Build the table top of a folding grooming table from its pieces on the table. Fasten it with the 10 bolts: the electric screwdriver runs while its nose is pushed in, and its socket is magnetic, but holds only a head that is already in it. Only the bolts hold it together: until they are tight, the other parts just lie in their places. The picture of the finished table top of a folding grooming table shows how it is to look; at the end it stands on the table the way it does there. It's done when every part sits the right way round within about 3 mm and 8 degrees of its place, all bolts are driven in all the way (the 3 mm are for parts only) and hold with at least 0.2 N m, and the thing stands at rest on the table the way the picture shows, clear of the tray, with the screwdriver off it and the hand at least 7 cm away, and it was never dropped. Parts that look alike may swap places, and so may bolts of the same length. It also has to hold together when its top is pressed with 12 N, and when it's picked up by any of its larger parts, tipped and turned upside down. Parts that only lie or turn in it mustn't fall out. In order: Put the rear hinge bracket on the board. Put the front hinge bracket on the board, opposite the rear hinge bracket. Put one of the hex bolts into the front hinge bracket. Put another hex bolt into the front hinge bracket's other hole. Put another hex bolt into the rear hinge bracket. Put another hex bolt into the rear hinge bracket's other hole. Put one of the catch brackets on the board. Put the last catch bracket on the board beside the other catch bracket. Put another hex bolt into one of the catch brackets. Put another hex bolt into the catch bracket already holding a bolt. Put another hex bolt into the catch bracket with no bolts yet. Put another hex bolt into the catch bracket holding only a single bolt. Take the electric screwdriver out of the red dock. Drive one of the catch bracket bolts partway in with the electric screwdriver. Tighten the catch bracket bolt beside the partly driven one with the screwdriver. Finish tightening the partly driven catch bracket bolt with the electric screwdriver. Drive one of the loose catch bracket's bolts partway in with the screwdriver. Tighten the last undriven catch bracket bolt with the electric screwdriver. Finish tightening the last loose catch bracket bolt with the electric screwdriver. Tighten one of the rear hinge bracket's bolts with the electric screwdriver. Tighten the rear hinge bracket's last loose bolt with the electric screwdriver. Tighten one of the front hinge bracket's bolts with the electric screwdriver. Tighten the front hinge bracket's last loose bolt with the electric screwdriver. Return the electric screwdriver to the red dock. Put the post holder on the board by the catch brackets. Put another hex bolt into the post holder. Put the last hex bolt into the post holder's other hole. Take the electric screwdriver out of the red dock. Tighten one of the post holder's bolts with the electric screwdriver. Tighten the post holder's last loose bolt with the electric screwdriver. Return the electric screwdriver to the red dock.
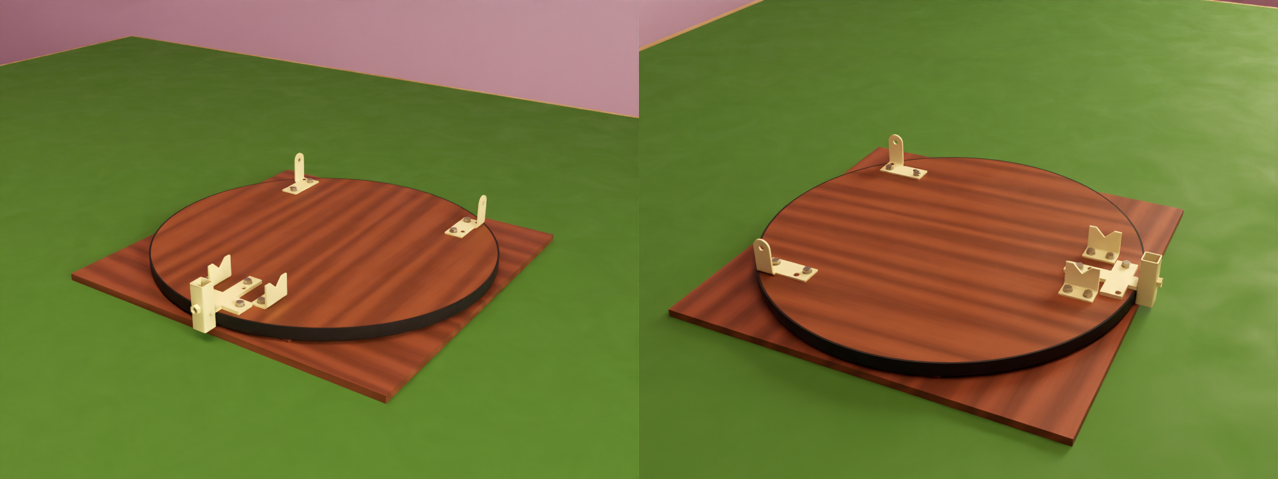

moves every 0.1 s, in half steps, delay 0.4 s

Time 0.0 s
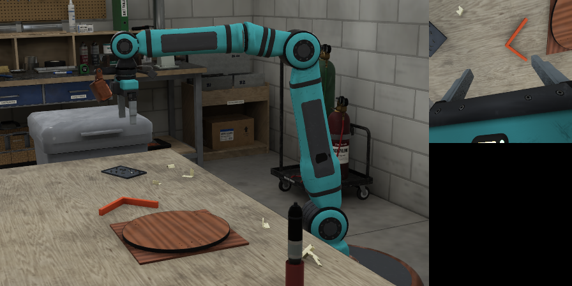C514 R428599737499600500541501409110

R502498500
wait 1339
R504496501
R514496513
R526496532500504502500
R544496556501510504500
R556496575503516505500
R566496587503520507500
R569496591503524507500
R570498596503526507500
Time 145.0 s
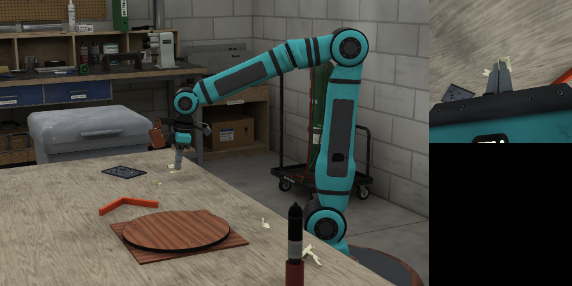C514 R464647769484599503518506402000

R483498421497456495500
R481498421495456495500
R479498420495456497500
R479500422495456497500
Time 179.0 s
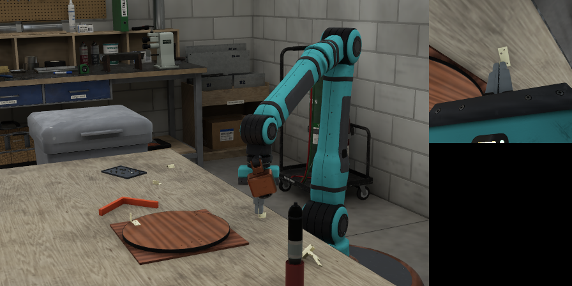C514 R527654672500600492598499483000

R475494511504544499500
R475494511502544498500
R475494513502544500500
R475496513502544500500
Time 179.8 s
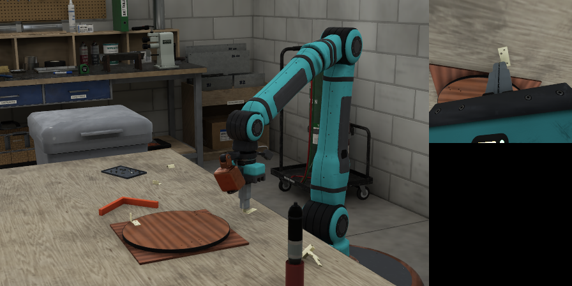C514 R517652676499600496573498431000

R477500512504544501500
R480498510502544500500
R480498510502544500500
R478498510502542502500
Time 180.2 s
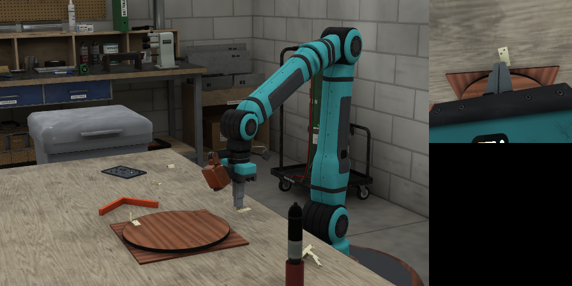C514 R512651678498600498550499414000

R478498510502542502500
R479498512502544502500
R479498512502544500500
R479498512504544501500
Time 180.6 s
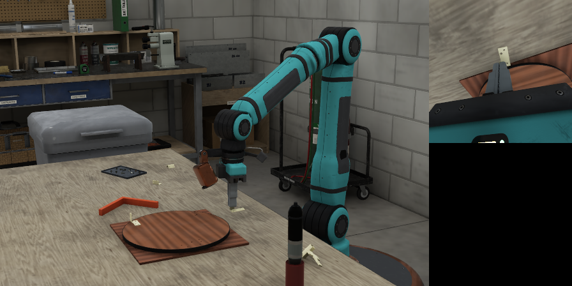C514 R508651680498600499524500403000

R477498512504544503500
R477500512502544502500
R477500512502542502500
R475500511502542502500
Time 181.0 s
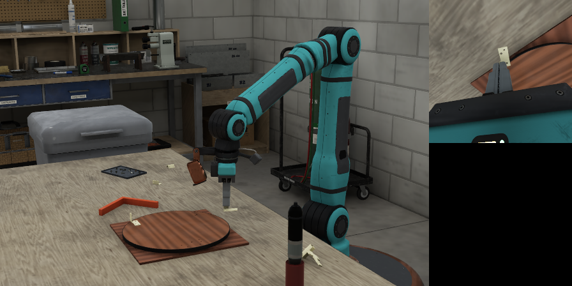C514 R504651682497600501499501400000

R475498511502544502500
R475496511502544502500
R475496511503544505500
R475498513503544505500
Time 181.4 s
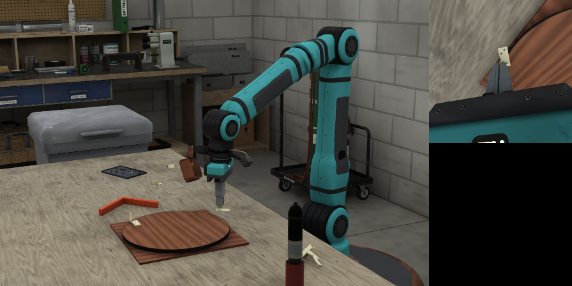C514 R499652684497600503468502405000

R475500513501544504500
R474500515502542502500
R473500515502542502500
R471500514501544504500
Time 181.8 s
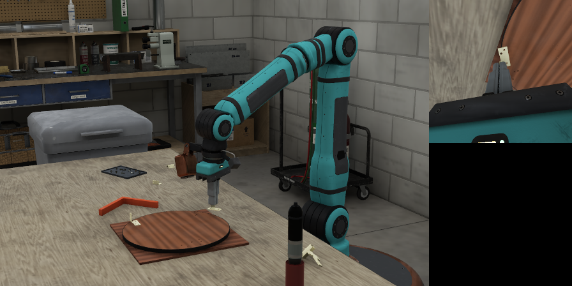C514 R494652686496600505442502419000

R471502514501544504500
R471504514501540504500
R471510514502530502500
R477512512502518502500
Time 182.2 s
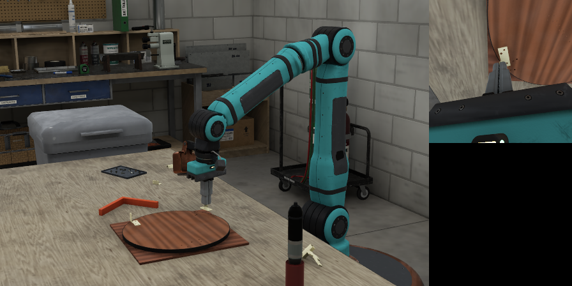C514 R489652689496600506421501438000

hold
R497500504
R500498502
hold
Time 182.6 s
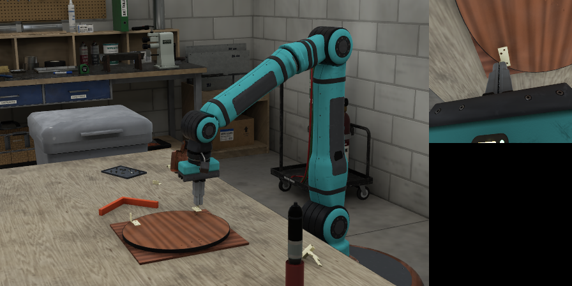C514 R483654691496600508409500458000

hold
hold
hold
hold
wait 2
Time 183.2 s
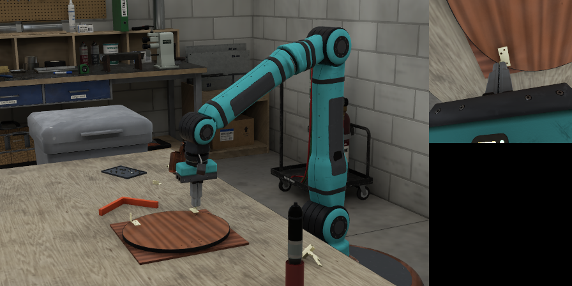C514 R482654692495600508408499460000

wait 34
R502504500
R504510501502502500500
R504514501
R502512500
hold
hold
hold
hold
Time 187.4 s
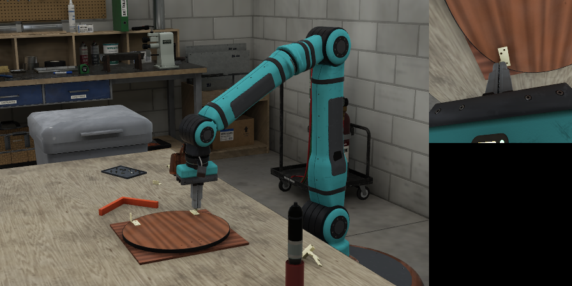C514 R483656691495599509408499461000

hold
hold
hold
hold
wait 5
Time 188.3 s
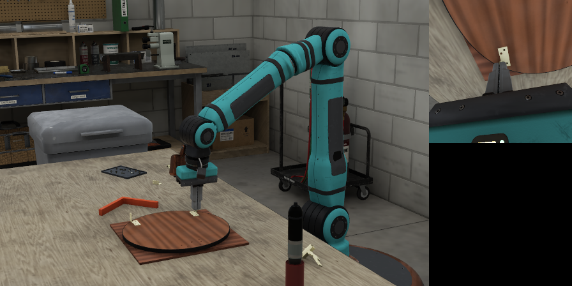C514 R482657692495599509408499461000

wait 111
R502500500500500500515
R502500500500500500507
R502498500
R502478500
R500454498
R495426505
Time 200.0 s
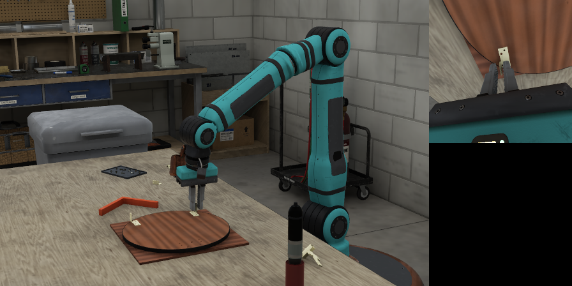C514 R482657691495599509408499461016

R490406518502500500500
R479394534505500503500
R470394547507500504500
R449414559509500504500
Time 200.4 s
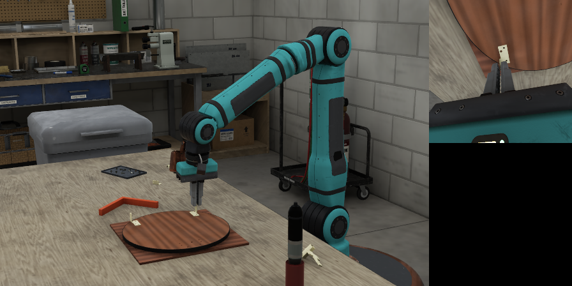C514 R482652691495599509408499461005

R431434570511500504500
R413460576511500504500
R407476577511500504500
R403490578511500504500
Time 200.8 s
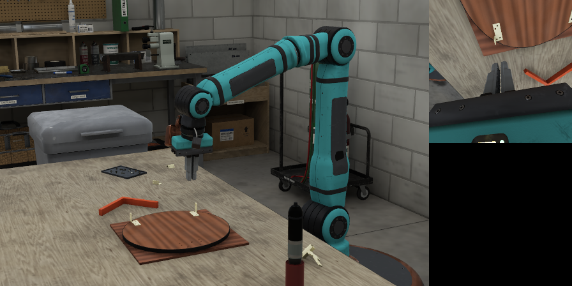C514 R478634698494599512408499461005

R401496576513500505500
R399500576513500507500
R399500576513500507500
R399500578513500507500
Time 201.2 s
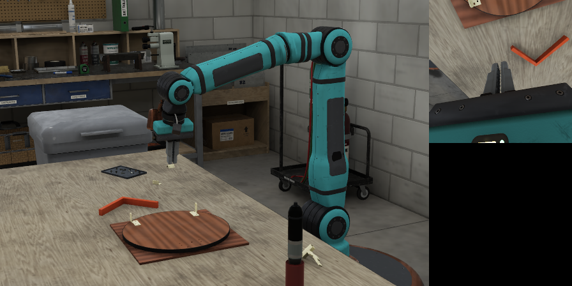C514 R464627710492598518408499461005

R397500577513500507500
R402500582513502507500
R409500588513502507500
R421498598513500507500
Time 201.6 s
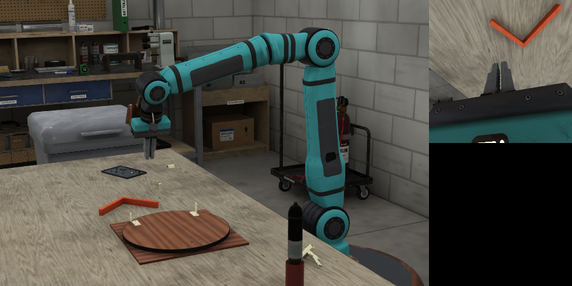C514 R443626725489596526408500461005

R430496606513500507505
R445496613513500507500
R456496618513500507500
R469496622513500507500
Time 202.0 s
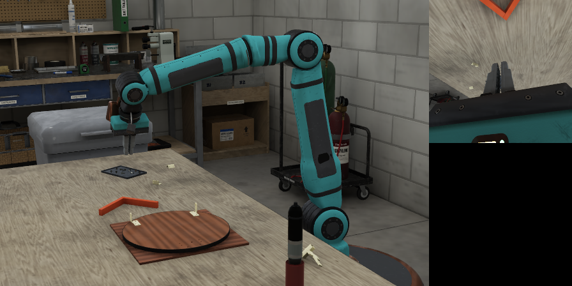C514 R425626741486593533408500462005

R477498624513500507500
R483498625515500507500
R487498626515500507500
R489500624513500505500
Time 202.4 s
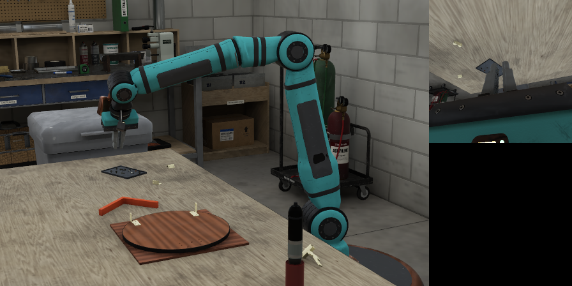C514 R415626762483590540408500462010

R489506624513500505500
R490516622513500505500
R488528620511500506500
R486544609511500506500
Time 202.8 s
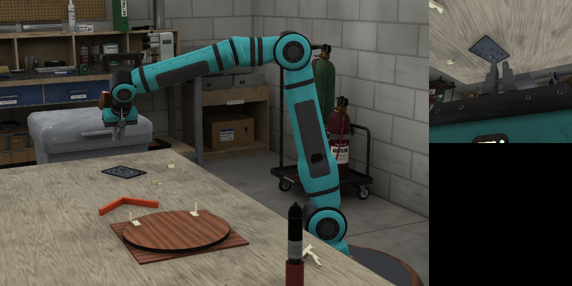C514 R412625785480586547408499462010

R480562598511500504500
R476580579511500504500
R473590564511500504500
R476588550509500504500
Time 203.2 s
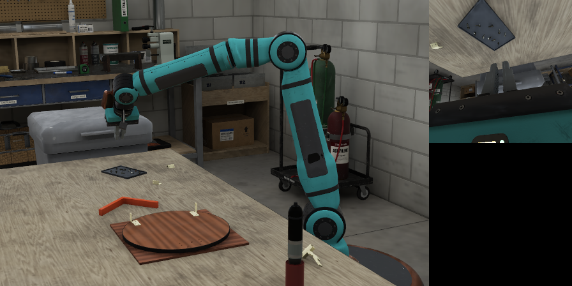C514 R409629808478582553408499462010

R478578538507500504500
R486564528505500503500
R493548517
R498528508
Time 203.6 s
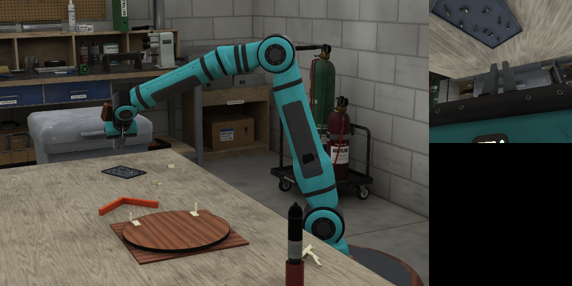C514 R405644823476578558408500462010

hold
R502500500
hold
hold
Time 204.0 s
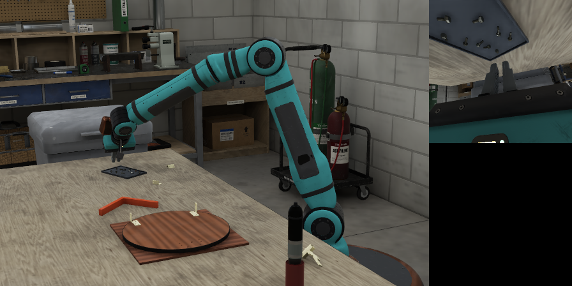C514 R402656828475576560408500462010

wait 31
R502496498502500500500
R504502501511502504500
R504508501521504508500
R504514501530504512500
R502514498532504513500
R502514498530504512500
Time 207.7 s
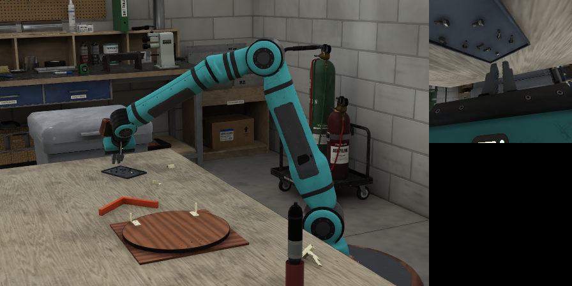C514 R402657828475575560408500462010

R500514498524504511500
R502508500517502507500
hold
hold
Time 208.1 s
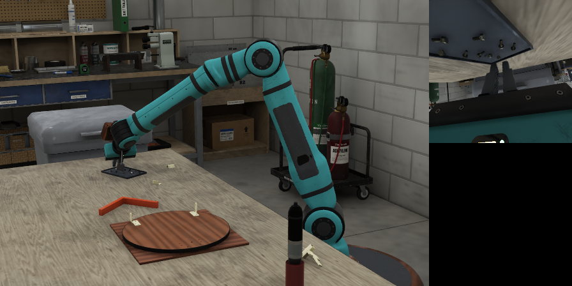C514 R402659828472563572407500464010

R502496498500500500496
hold
hold
hold
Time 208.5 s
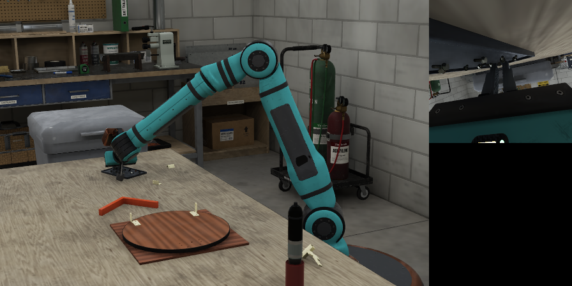C514 R402662828470553579406499465010

R502498500500500500497
hold
hold
hold
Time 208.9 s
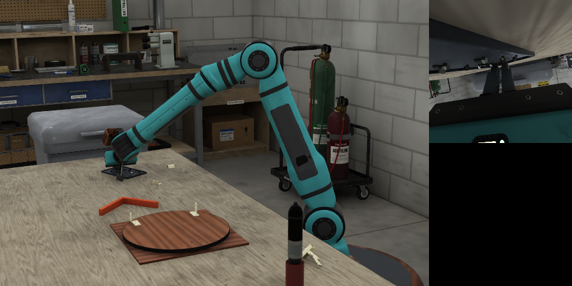C514 R402662828470553580406499465006

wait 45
R502496498
R505480495498500498500
R509458487499498496500
R518436469496496487500
R531428449496492479500
R542442425493488472500
R551460406490486467500
